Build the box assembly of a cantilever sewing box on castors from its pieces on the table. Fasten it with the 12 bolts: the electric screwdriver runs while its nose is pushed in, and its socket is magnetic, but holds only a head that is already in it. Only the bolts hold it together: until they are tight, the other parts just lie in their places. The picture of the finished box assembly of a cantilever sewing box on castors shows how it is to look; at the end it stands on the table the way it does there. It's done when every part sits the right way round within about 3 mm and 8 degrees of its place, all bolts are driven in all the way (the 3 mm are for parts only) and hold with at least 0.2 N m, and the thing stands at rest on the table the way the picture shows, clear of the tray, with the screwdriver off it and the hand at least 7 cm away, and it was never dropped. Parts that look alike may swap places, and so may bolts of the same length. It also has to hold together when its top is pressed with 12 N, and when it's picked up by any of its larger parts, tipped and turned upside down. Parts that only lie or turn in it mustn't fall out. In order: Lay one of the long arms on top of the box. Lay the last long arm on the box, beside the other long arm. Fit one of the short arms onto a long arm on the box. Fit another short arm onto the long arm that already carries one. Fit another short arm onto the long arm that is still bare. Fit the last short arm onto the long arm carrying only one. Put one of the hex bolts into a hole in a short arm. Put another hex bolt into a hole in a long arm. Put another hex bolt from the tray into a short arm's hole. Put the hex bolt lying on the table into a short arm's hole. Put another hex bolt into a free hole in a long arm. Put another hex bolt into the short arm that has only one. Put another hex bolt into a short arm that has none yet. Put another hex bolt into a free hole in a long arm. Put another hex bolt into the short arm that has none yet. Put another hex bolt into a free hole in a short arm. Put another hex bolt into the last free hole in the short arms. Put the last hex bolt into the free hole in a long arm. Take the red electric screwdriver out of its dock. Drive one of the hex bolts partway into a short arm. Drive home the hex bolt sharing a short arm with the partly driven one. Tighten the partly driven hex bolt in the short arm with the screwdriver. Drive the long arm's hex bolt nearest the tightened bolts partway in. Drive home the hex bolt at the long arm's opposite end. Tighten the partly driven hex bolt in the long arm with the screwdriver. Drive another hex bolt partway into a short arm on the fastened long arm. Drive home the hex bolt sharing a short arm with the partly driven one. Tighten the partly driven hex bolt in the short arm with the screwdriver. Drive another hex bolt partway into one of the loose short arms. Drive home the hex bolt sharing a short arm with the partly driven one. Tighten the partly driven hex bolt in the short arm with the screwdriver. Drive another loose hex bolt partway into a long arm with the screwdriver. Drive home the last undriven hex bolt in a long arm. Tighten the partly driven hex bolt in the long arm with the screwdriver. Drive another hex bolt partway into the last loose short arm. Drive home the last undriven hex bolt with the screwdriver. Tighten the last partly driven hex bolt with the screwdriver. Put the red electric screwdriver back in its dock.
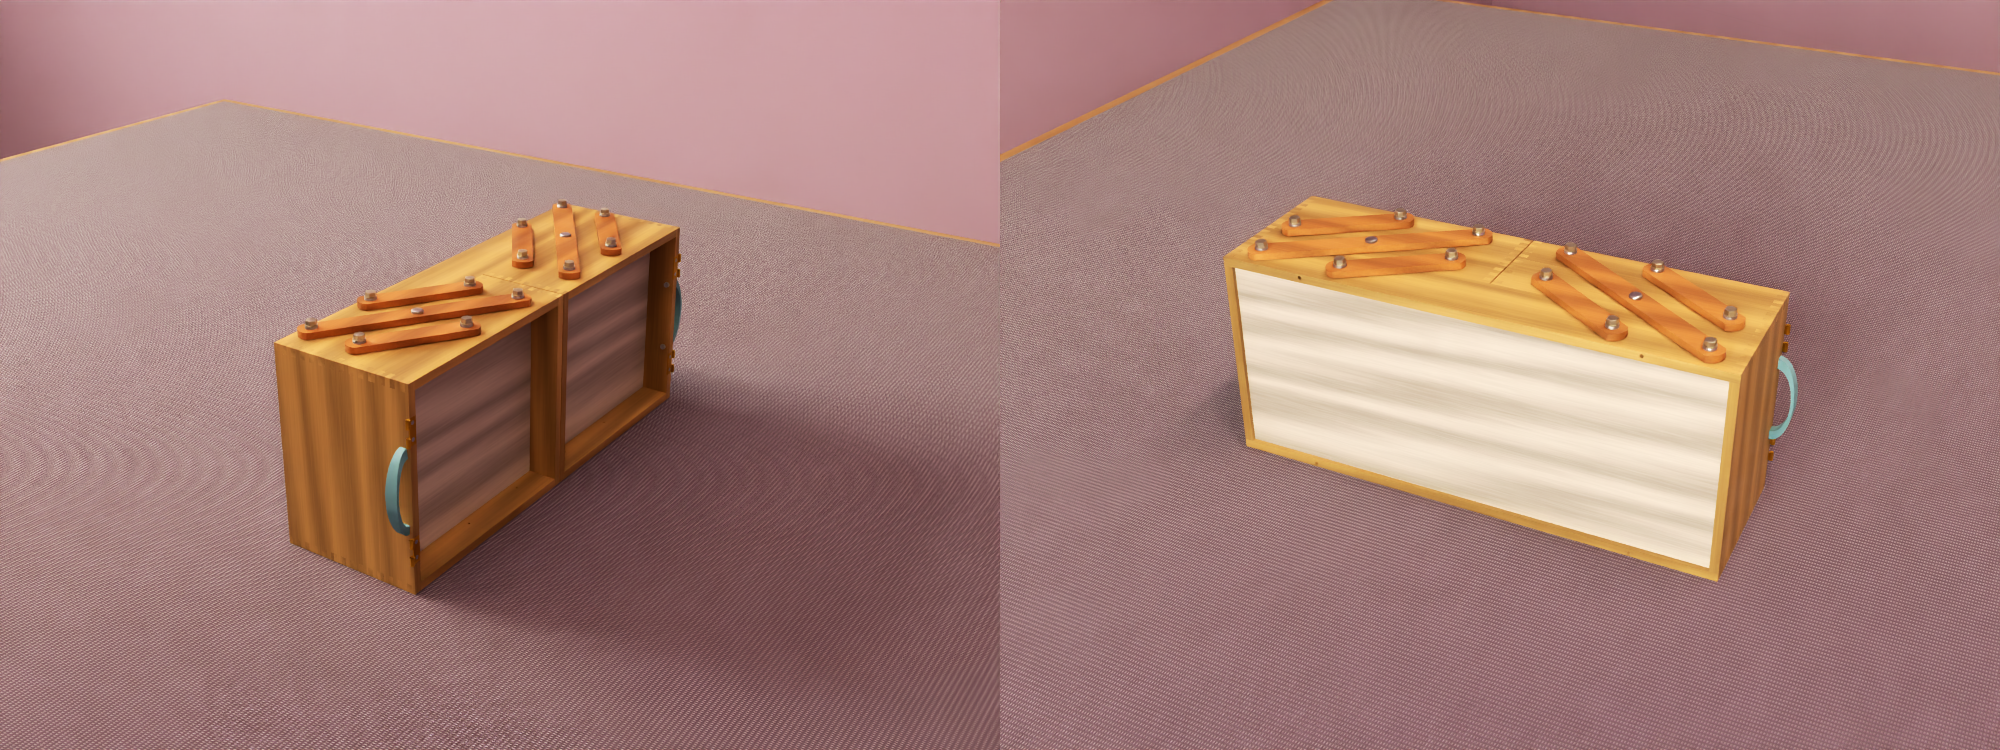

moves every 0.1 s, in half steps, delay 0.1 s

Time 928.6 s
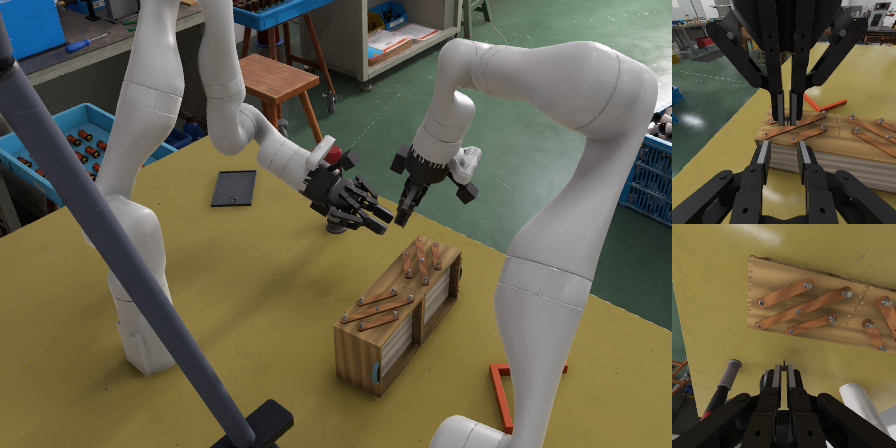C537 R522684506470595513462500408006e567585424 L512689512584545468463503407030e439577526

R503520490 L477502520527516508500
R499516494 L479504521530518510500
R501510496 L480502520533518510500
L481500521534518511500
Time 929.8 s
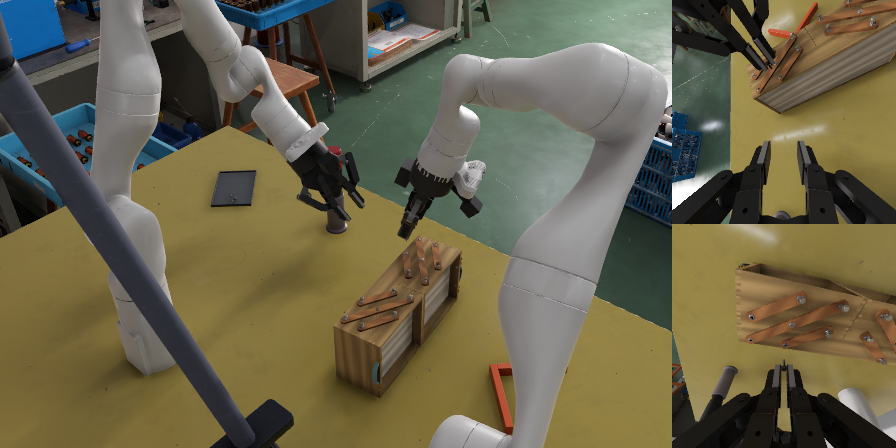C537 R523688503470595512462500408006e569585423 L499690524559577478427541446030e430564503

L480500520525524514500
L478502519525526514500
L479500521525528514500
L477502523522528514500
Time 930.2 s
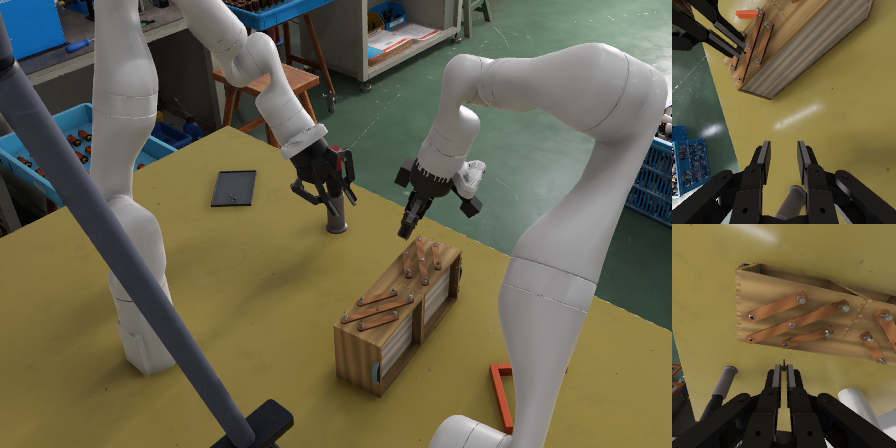C537 R523688503470595512462500408006e569585423 L495690528548586483415542468030e429562498

L480500523522528514500
L479500521522528514500
L479500521522528514500
L476502522521530516500
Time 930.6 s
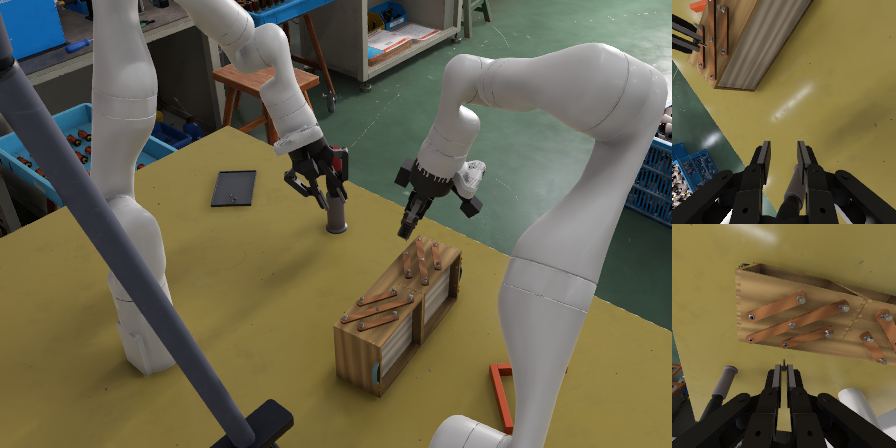C537 R523688503470595512462500408006e569585423 L490691532537592489407536493030e429562495

L477502520519530517500
L479502521518530516500
L480500523515530517500
L477500523513530515500
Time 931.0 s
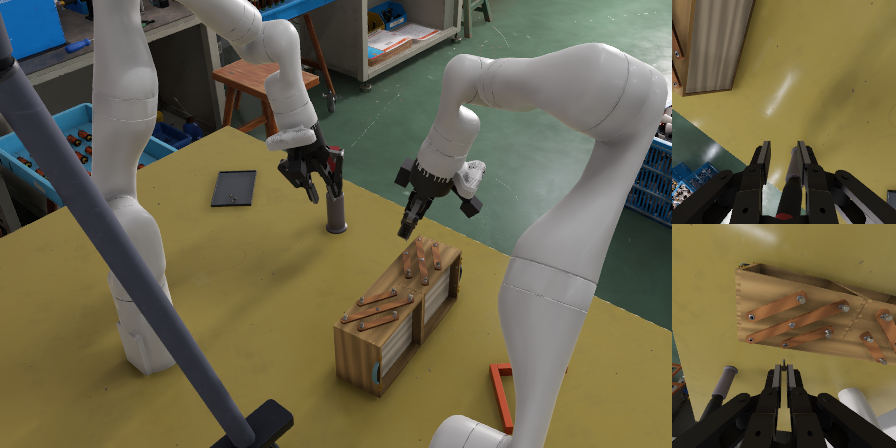C537 R523688503470595512462500408006e569585423 L485691537525597496405525518030e430562493

L476500522512532517500
L476500522512534517500
L477500523509534517500
L476500525508534516500
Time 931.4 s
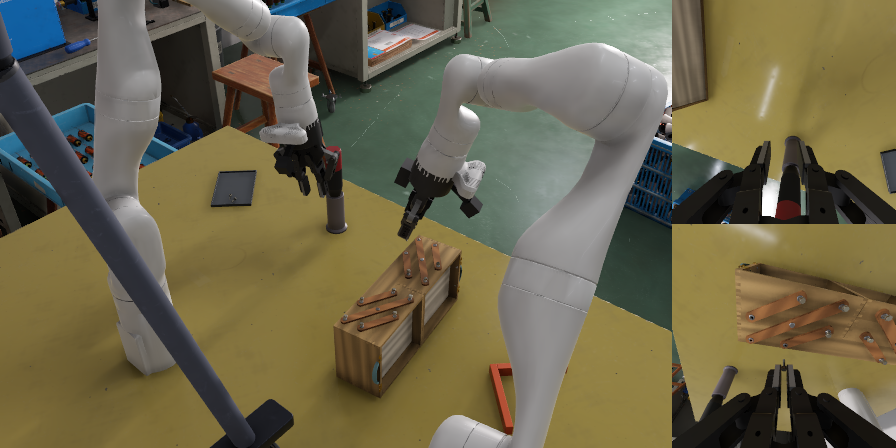C537 R523688503470595512462500408006e569585423 L480691541513599500410512542030e432562494

L476502525508534516500
L475504523508534516500
L475502523508534516500
L475500523505534516500
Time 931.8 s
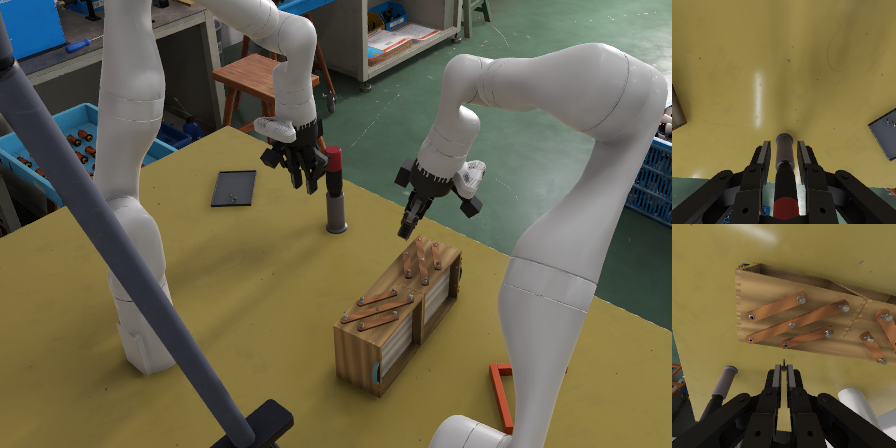C537 R523688503470595512462500408006e569585423 L475691546503600504423499563030e434563495

L473500525502536517500
L475500526501536516500
L476500525502534514500
L476498522500532513500
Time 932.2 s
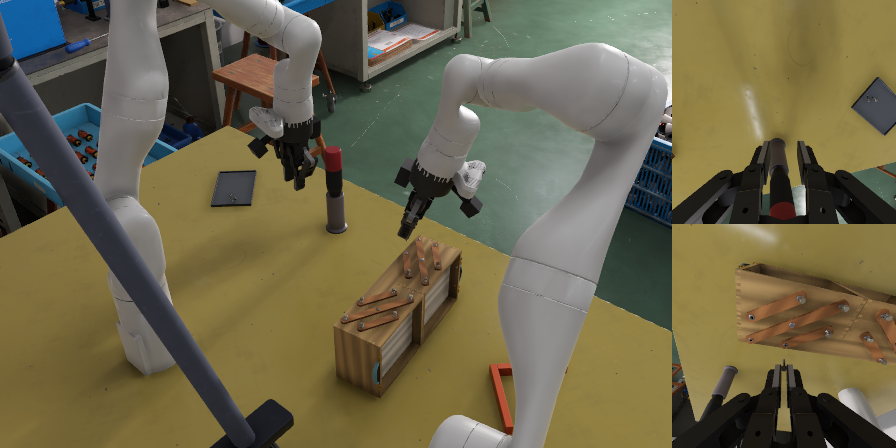C537 R523688503470595512462500408006e569585423 L469691551493599507442490581030e436564498

L475498523499532514500
L473498525497534513500
L475500526496536512500
L473500525493536512500
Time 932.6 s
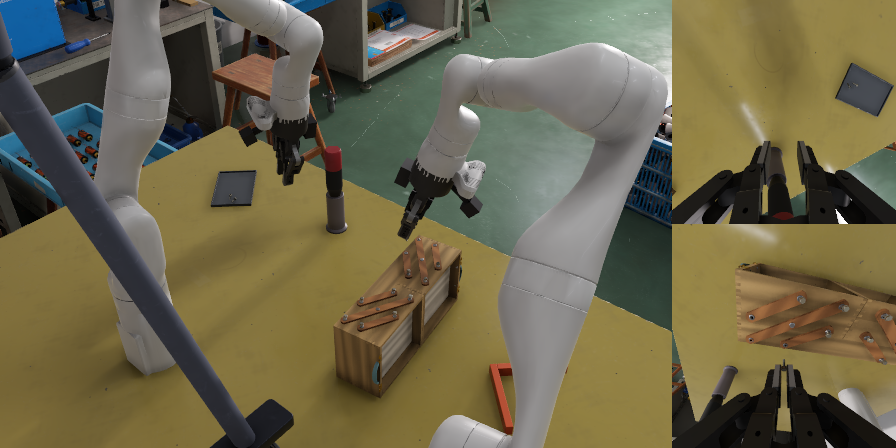C537 R523688503470595512462500408006e569585423 L464691556485599509465486593030e436565500

L475500523493536512500
L475498526494536511500
L473500525493536510500
L475502523490536510500
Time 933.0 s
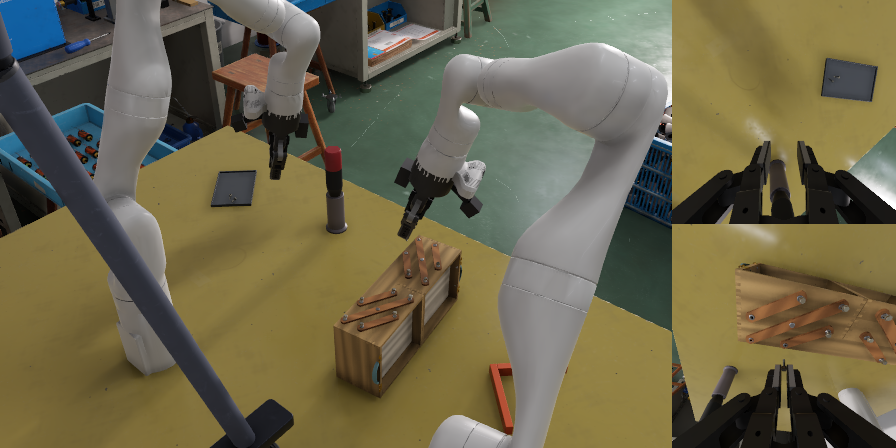C537 R523688503470595512462500408006e569585423 L458691562480597510492489599030e436566504

L473502525488534509500
L476502525490534507500
L477506523489532504500
L479510521489532504500
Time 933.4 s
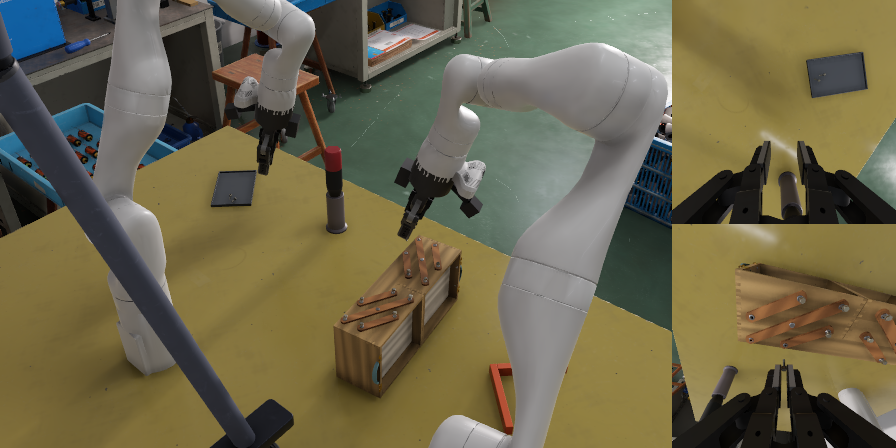C537 R523688503470595512462500408006e569585423 L453691567476597508518496598030e435567509

L479514521488532503500
L480518520488534503500
L478520519485534503500
L481520518486534502500
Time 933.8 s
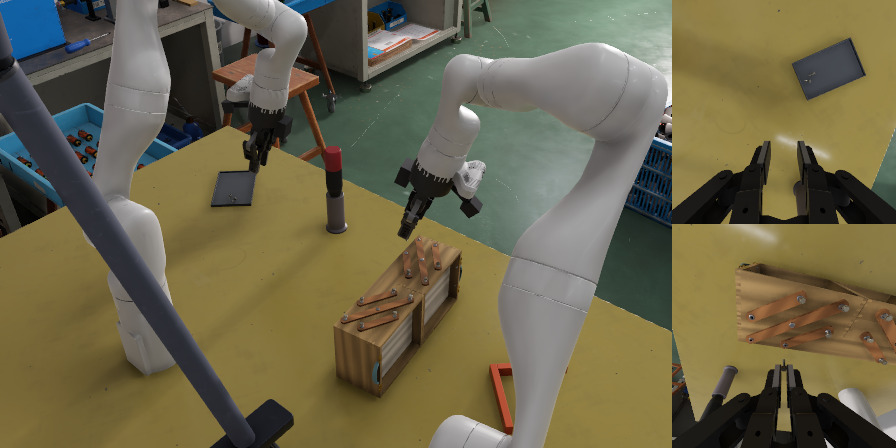C537 R523688503470595512462500408006e569585423 L448694571475597505541505591030e433569514

L480518520484534501500
L483520519484536501500
L480522520486536499500
L481522521485534496500
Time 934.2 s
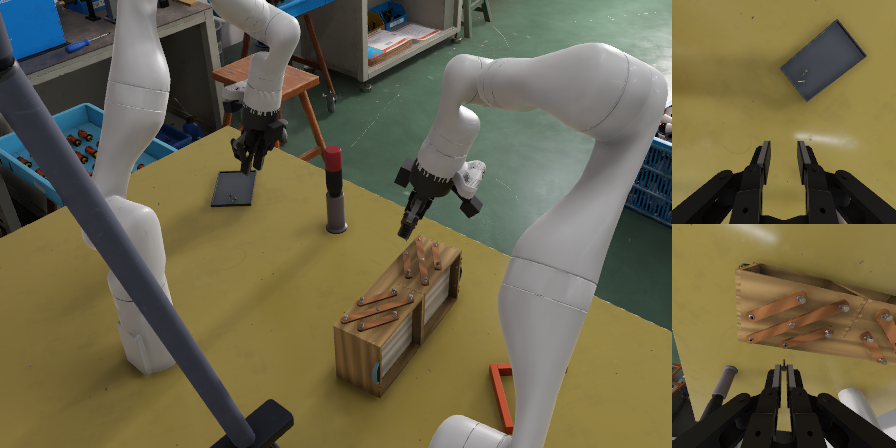C537 R523688503470595512462500408006e569585423 L444698576475597501563516576030e431572522

L481522518484534495500
L484520518484534495500
L482518517485532496500
L481520515485532496500
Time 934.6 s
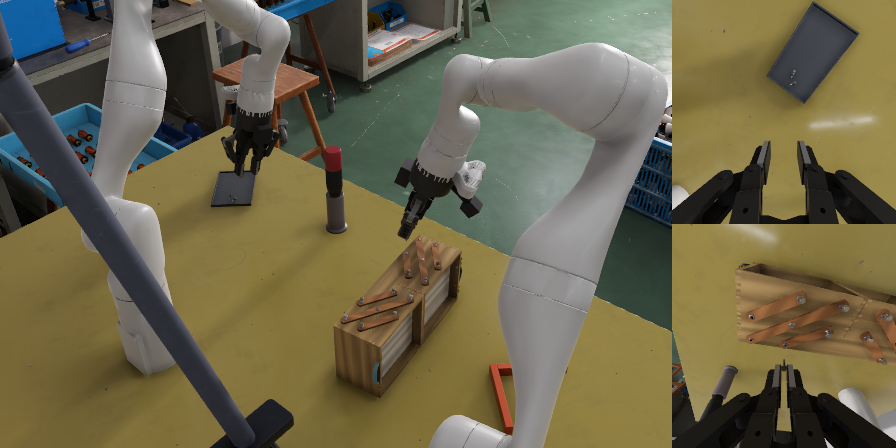C537 R523688503470595512462500408006e569585423 L440702580477597496580521556030e427575530

L482520517485532493500
L482522517486534492500
L484520518486534492500
L485520516484534491500
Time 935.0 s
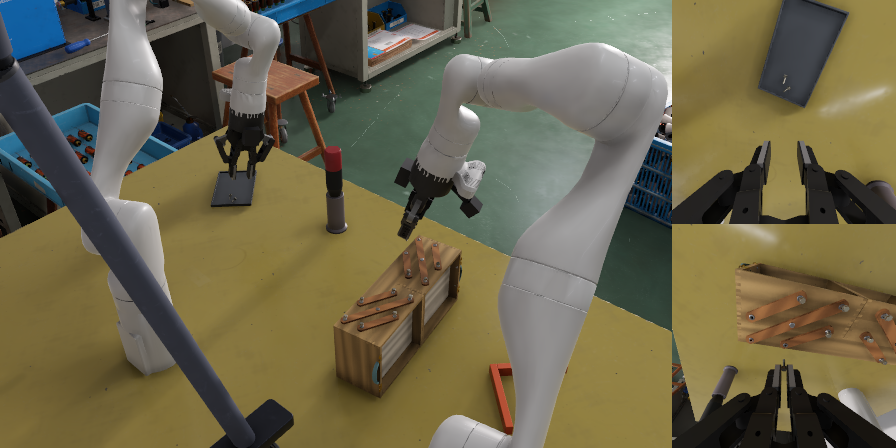C537 R523688503470595512462500408006e569585423 L436707584480598491592522533030e421580537

L484520518484534491500
L481520518484534491500
L482520517486534489500
L481520518487534487500
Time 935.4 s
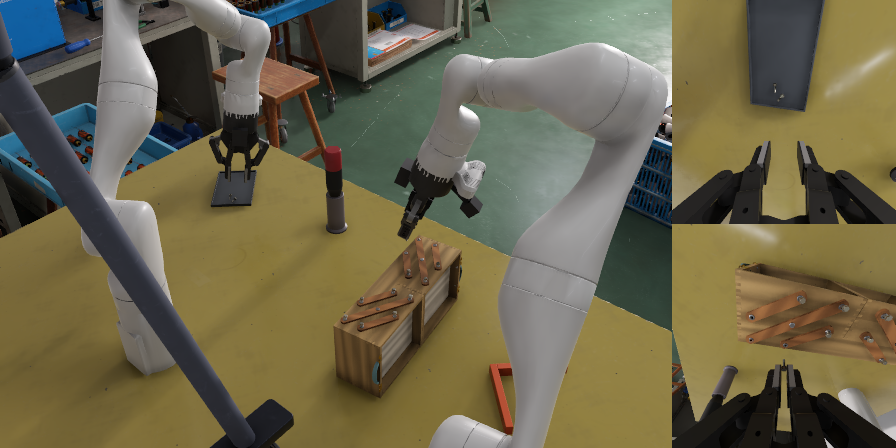C537 R523688503470595512462500408006e569585423 L433711587483597485598518506030e415585545

L482518517487534487500
L483520515486532489500
L485522516488528489500
L487526513490524490500e460540532
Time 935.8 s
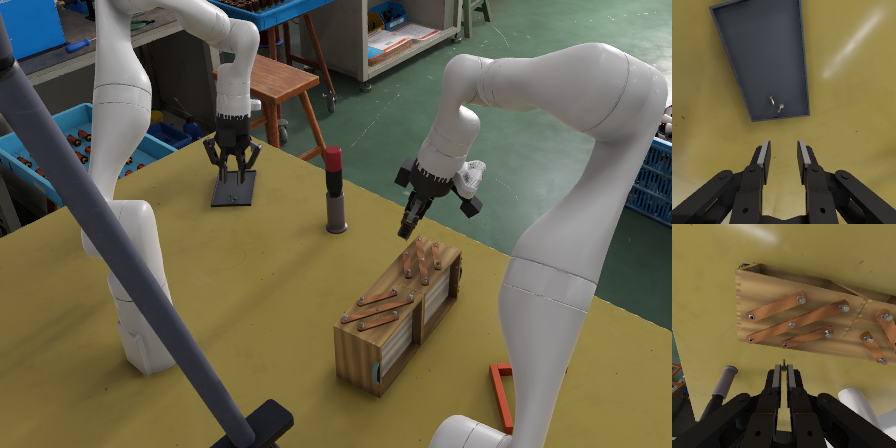C537 R523688503470595512462500408006e569585423 L429715591487597479598509480030e408592552

L490528510493518492500e456542532
L494526505495512496500e465536526
L498516503
hold
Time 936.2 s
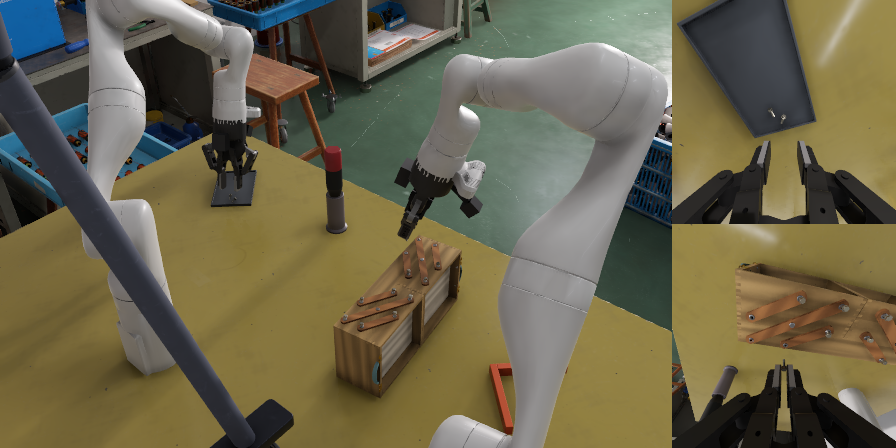C537 R523688503470595512462500408006e569585423 L427720593490596475594502466030e400600558

hold
hold
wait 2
L501506498
L501512498e490512507
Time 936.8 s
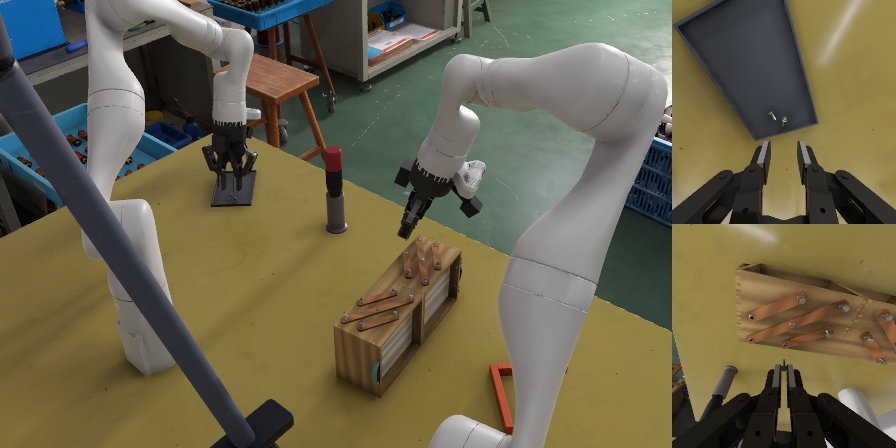C537 R523688503470595512462500408006e569585423 L427721594489596475594502466030e399601559

L501512498
hold
hold
hold
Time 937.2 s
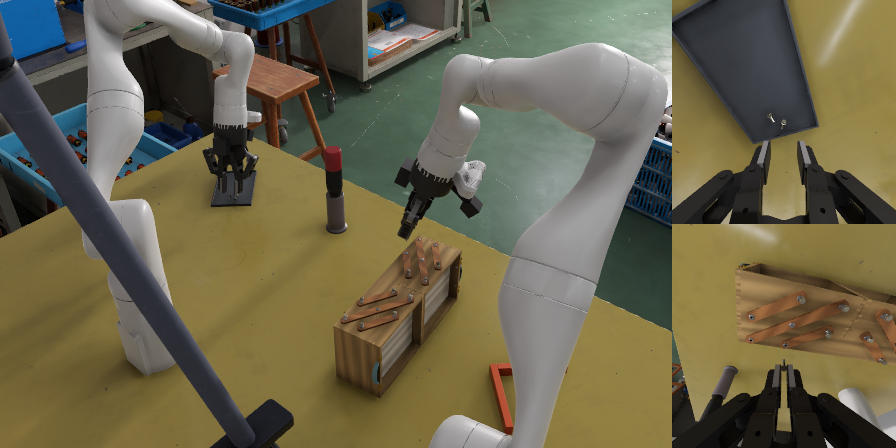C537 R523688503470595512462500408006e569585423 L427723593489596475594502466030e398602559

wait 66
L500500500500500500481
hold
hold
hold
L500502500
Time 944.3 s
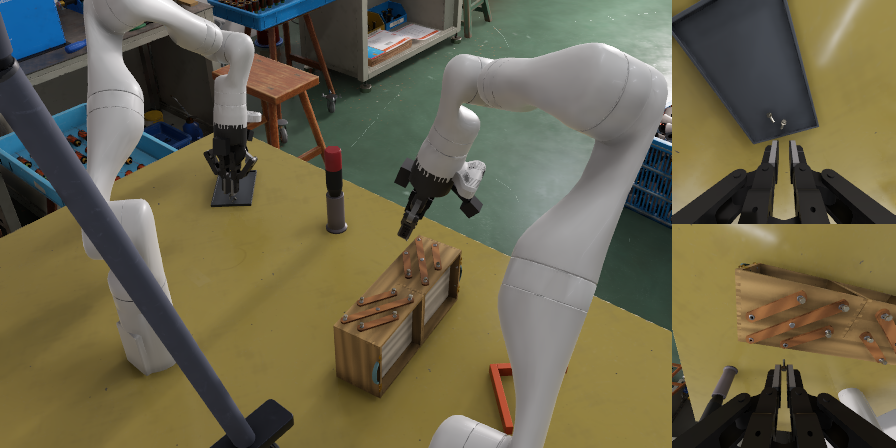C537 R523688503470595512462500408006e569585423 L427723593489596475594502466011e398602559

L499506502
L499510502
L499516502500502500500
L500520500
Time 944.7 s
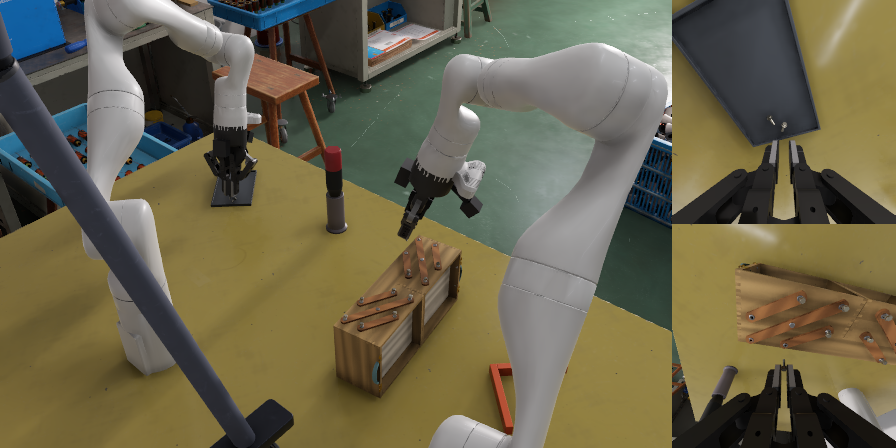C537 R523688503470595512462500408006e569585423 L427724594489596475594502466011e398603560

L500522500500502500500
L499518502
L499512502
L500508500
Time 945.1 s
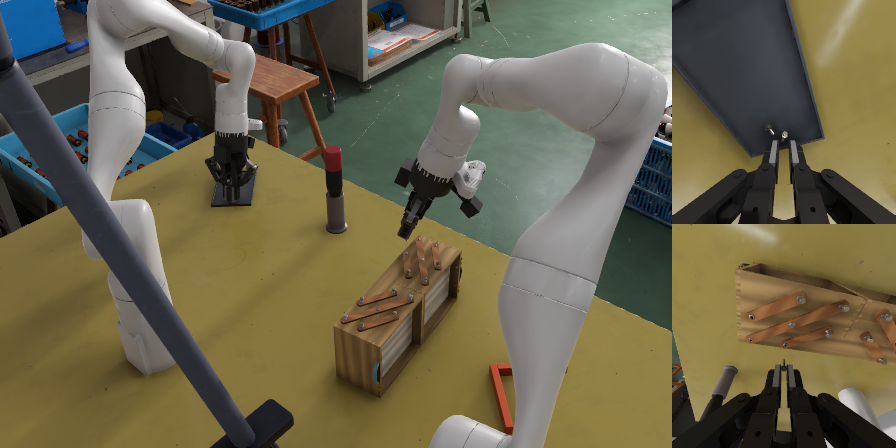C537 R523688503470595512462500408006e569585423 L427728594489596475594502465011e398605562

L498504499
L498504499
hold
L500504500500500500496
hold
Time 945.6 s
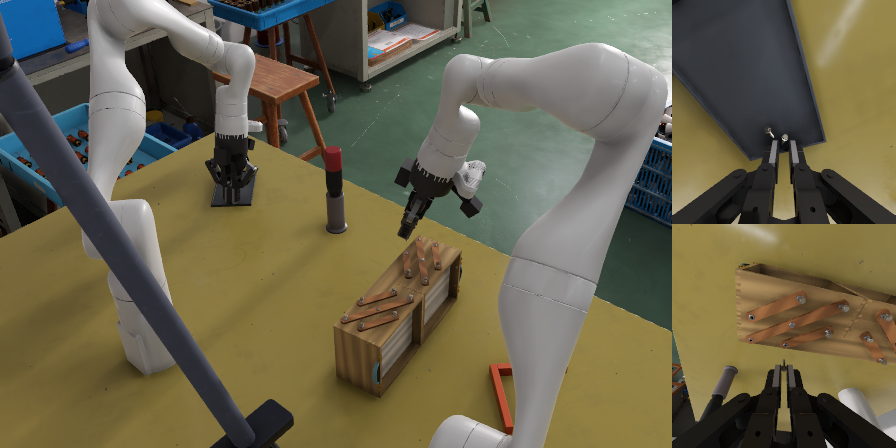C537 R523688503470595512462500408006e569585423 L427729594489596475594502465011e398606562

hold
L497504500
hold
hold
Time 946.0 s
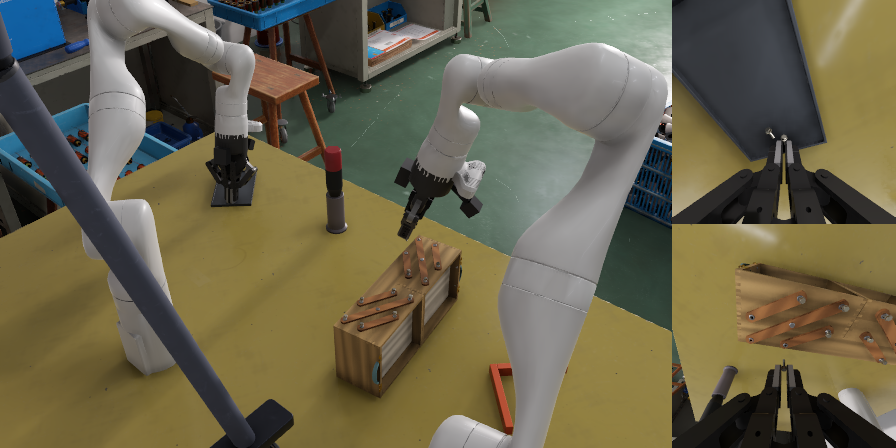C537 R523688503470595512462500408006e569585423 L427729594489596476594502465003e398606562

hold
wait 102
R500502500
R498508499
R498512499
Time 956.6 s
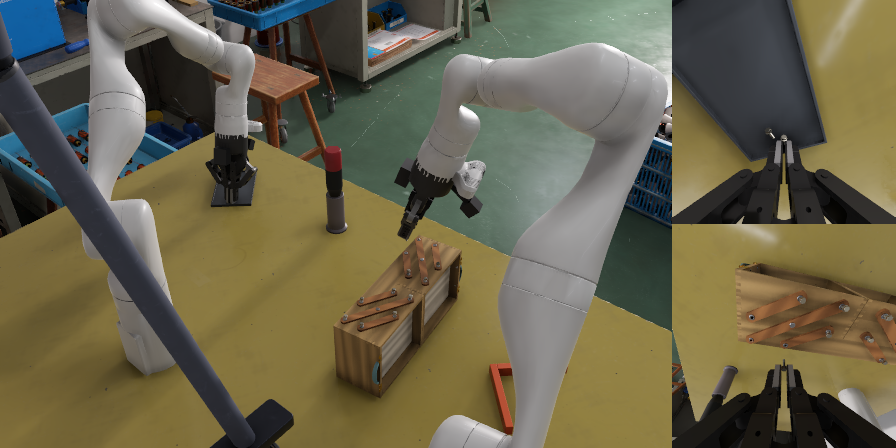C537 R523689503470595513462500408006e569585423 L427729594489596476594502465003e398606562

R500516497
R501514498
R501516498
R500514500
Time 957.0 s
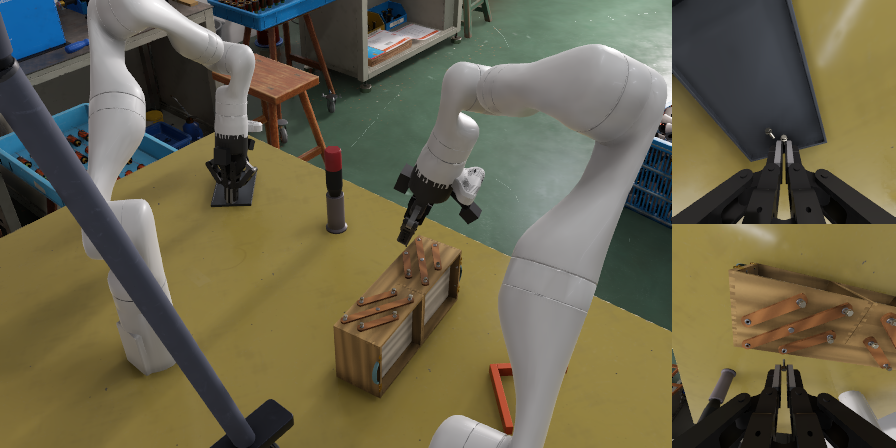C537 R523692503470595512462500408006e569586424 L427729594489596476594502465003e398606562

R498516499
R498514499
R501514498
R501512498
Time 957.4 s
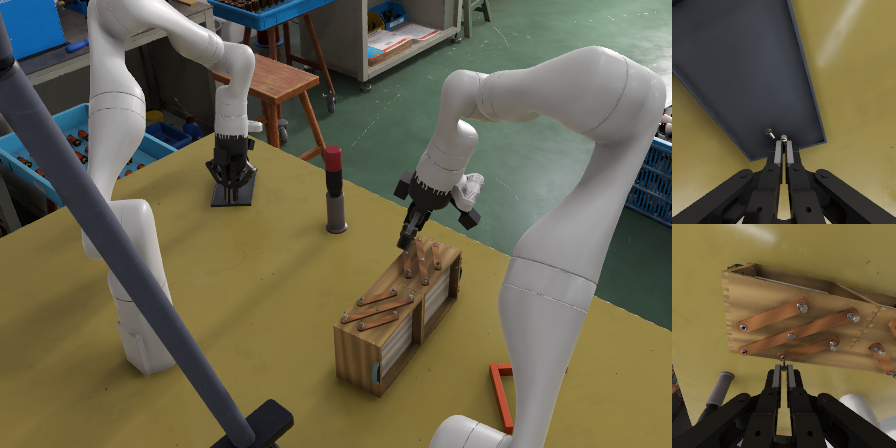C537 R523695503470595512462500408006e569587425 L427729594489596476594502465003e398606562

hold
hold
hold
hold
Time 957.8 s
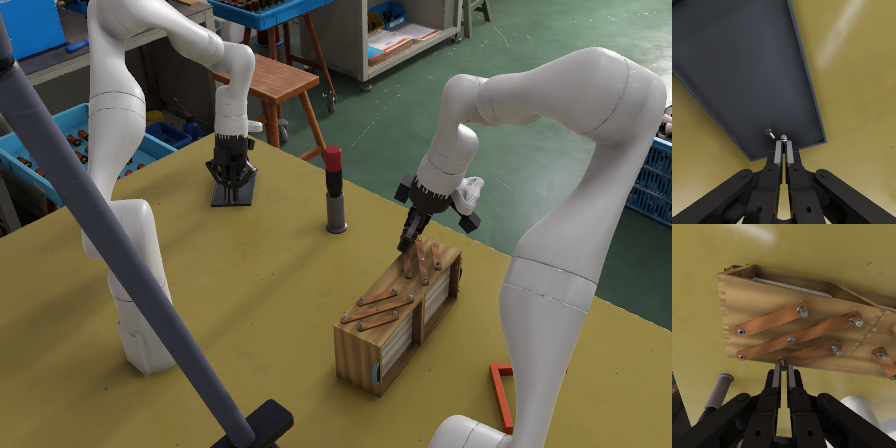C537 R523696503470595512462500408006e570588425 L427729594489596476594502465003e398606562

hold
hold
hold
hold
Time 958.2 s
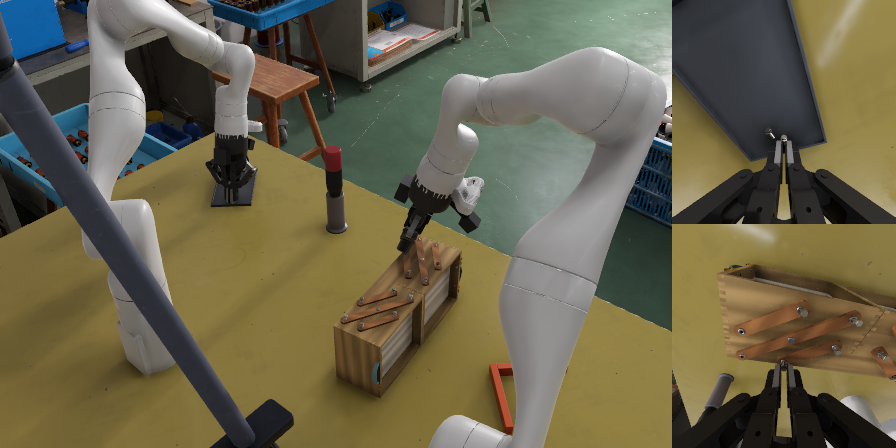C537 R523696503470595512462500408006e570588425 L427729594489596476594502465003e398606562

hold
hold
hold
hold
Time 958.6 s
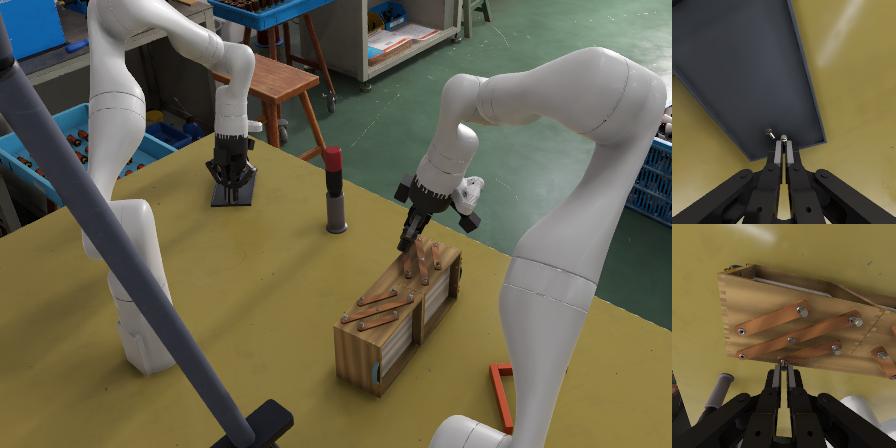C537 R523696503470595512462500408006e570588425 L427729594489596476594502465003e398606562

hold
hold
hold
hold
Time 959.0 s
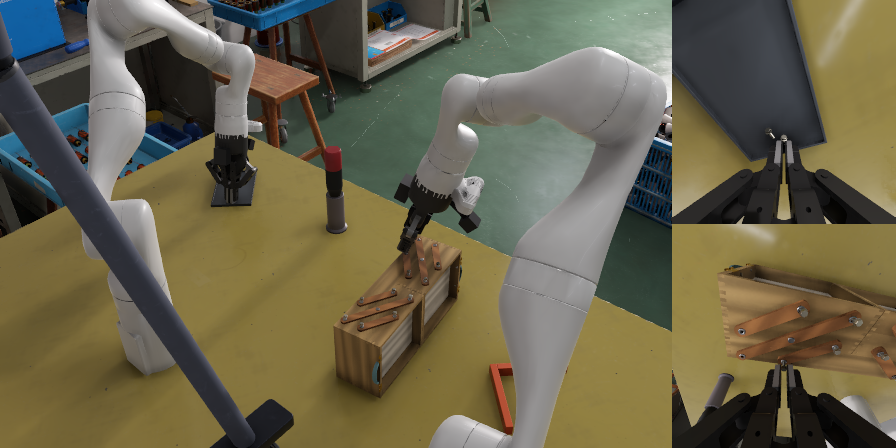C537 R523696503470595512462500408006e570588425 L427729594489596476594502465003e398606562

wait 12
R500500500500500500508
hold
hold
hold
hold
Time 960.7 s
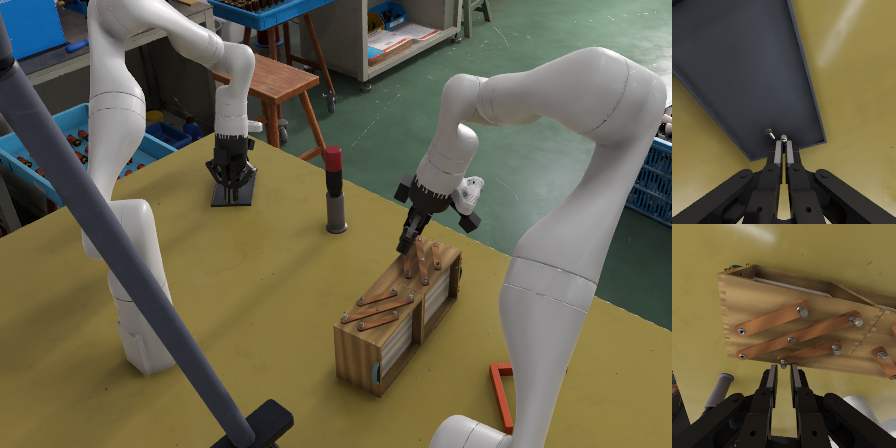C537 R523696503470595512462500408014e570588425 L427729594489596476594502465003e398606562

hold
hold
hold
hold
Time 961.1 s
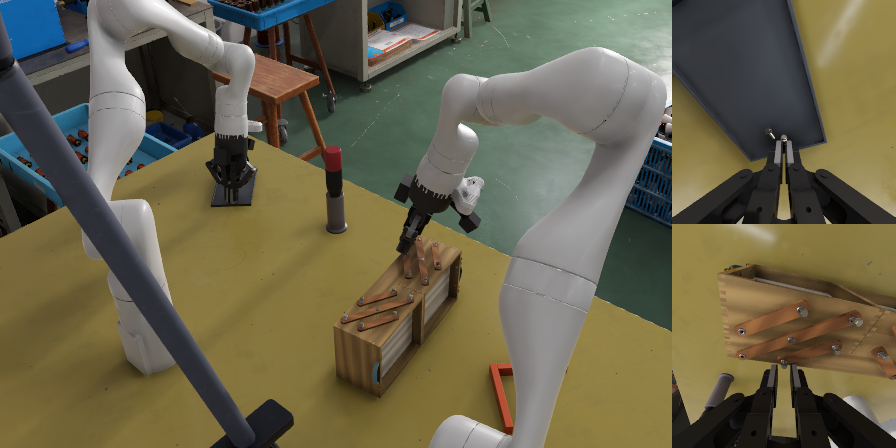C537 R523696503470595512462500408014e570588425 L427729594489596476594502465003e398606562

hold
hold
hold
hold
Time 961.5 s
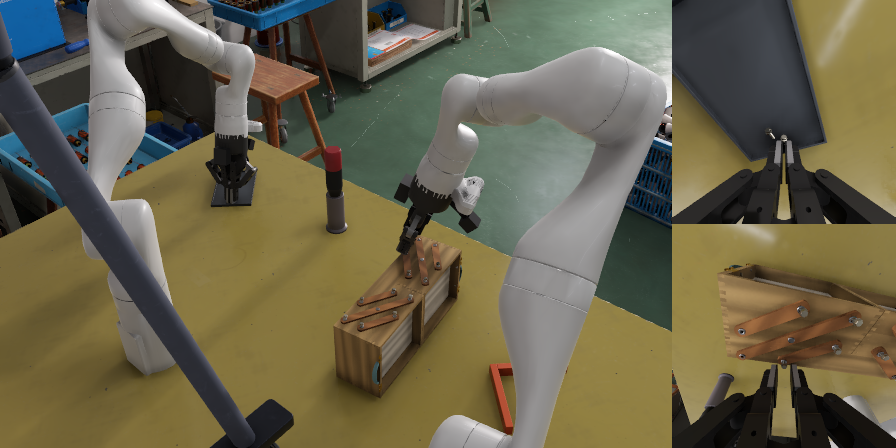C537 R523696503470595512462500408014e570588425 L427729594489596476594502465003e398606562

hold
hold
hold
hold
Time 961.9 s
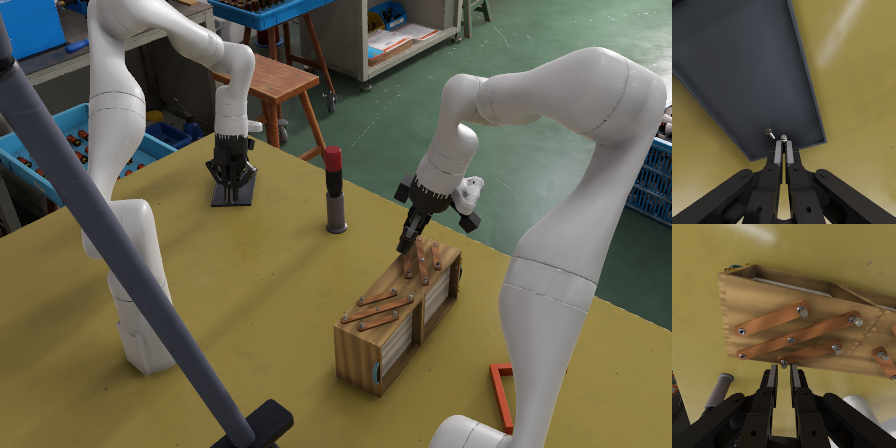C537 R523696503470595512462500408014e570588425 L427729594489596476594502465003e398606562

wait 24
L498500499
R499496502 L498492499
R497488500 L500482497
R497476498500504500500 L505468496500496500500
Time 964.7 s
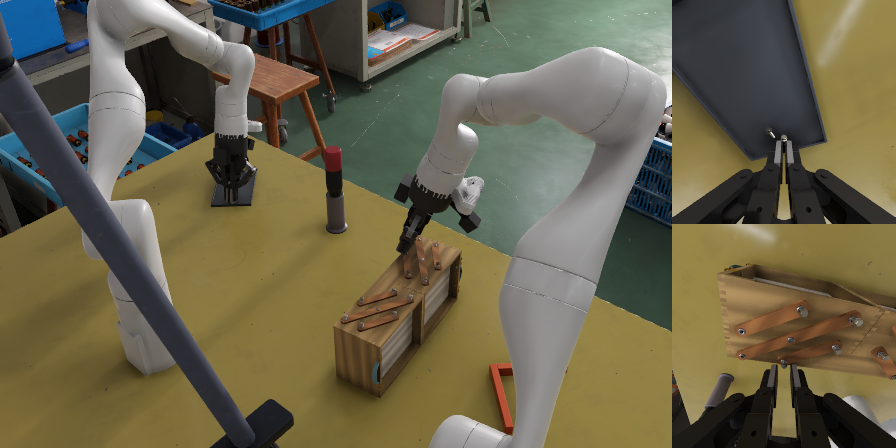C537 R523696503470595512462500408014e570588425 L427729594489596475594502465003e398606562

R495468496500510500500 L509458492499488502500
R495466494498516499500 L511454486498480503500
R487466490498522499500 L516454482496472505500
R481466488498530499500 L519462479495466506500
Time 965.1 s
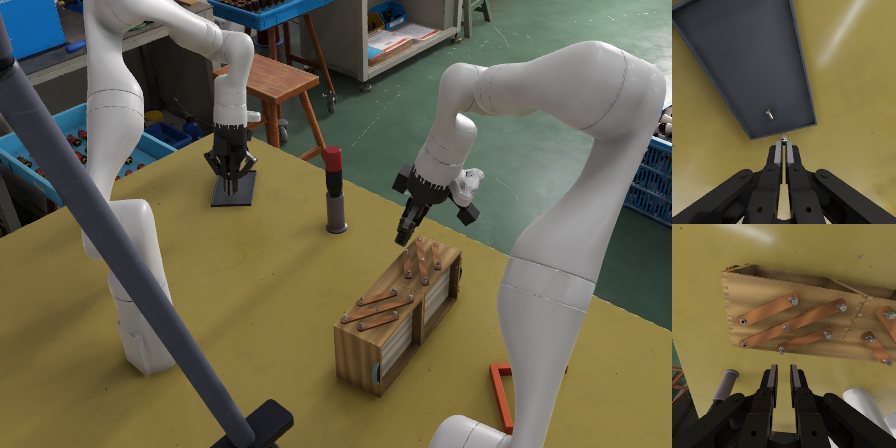C537 R522690502471595514456500410014e567584422 L428721592490596474596502473003e398601559

R478466486500536497506 L523466477495464506500
R479468484500538497500 L524468475494464505500
R477466485501538498500 L525464477492462507500
R479468484501538498500 L524464475494462508500
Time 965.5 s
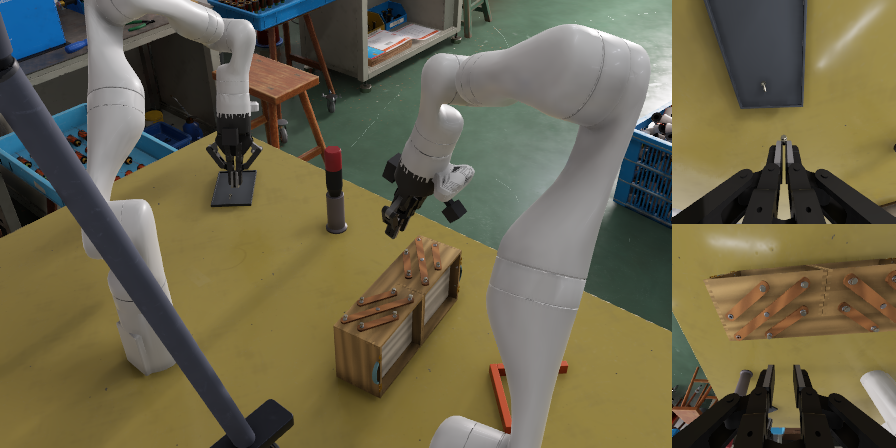C537 R518683499476595520436500424019e558575414 L433713587493595469600506497003e401596555

R478470483502536501500 L523464473494464508500
R478478486502534501500 L521464473491464508500
R482486491503530500500 L518468476491462508500
R484498495501522498500 L518466476493462510500
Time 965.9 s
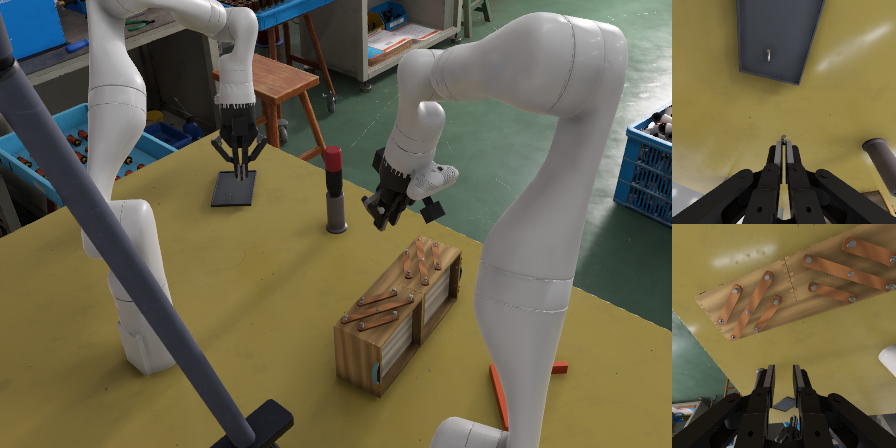C537 R514677496482595526418500443020e549569406 L437706581497593463596513524003e404593552

R490508500500514500500 L521464476493464510500
R492514504500506500500 L519464475490464510500
R495512506 L520464477490464510500
R498508503500500500500 L521464476490464510500
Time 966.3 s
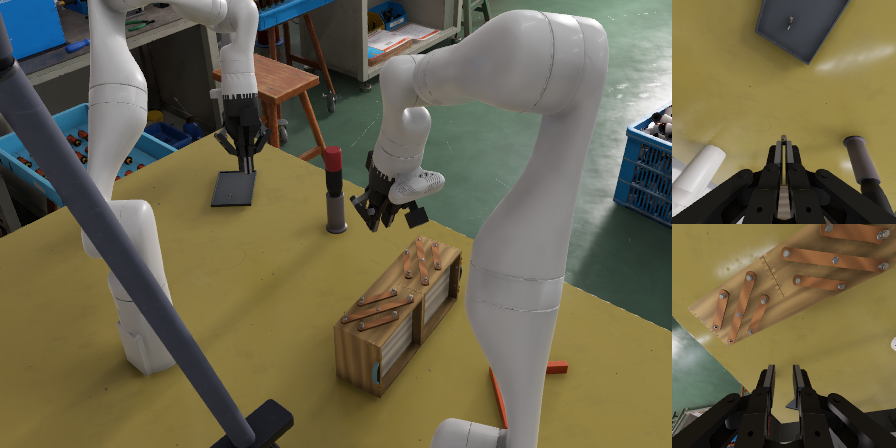C537 R511678495486595529412500453020e545568405 L441698576501590457585521548003e406589549

L525462477490466513500
L520462477490466513500
L522464474489466512500
L519464475489464514500
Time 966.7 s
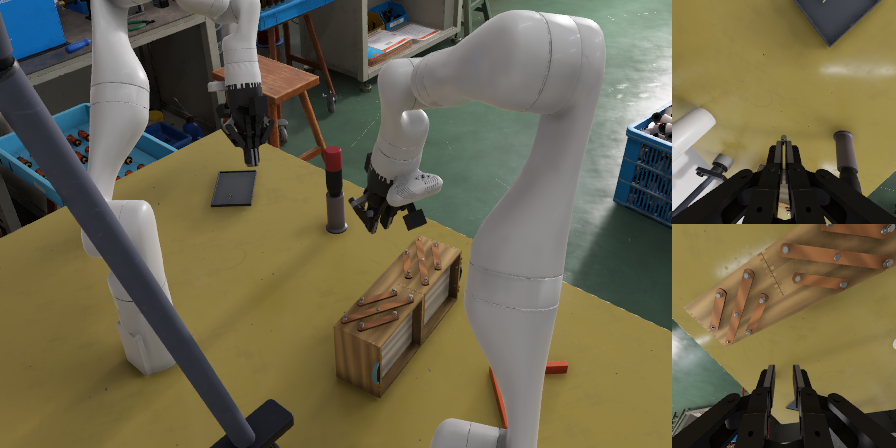C537 R511679496486595528411500453020e545568406 L446690571505588452568532566003e409586546

L523468473487466513500
L522474471487466513500
L522482471489466514500
L528488466488466516500
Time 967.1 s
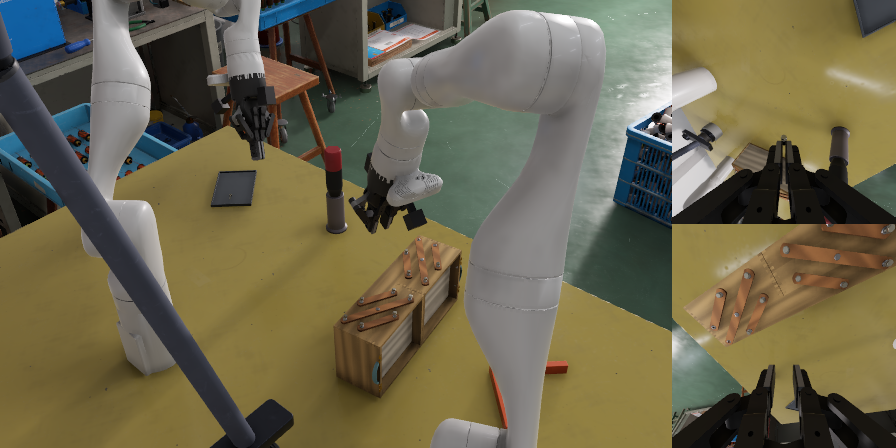C537 R511679496486595528412500453020e545568406 L450684565510584447546543578003e411583543

L530494467486466515500
L531498466486468515500
L532500464488468516500
L532498464488468516500
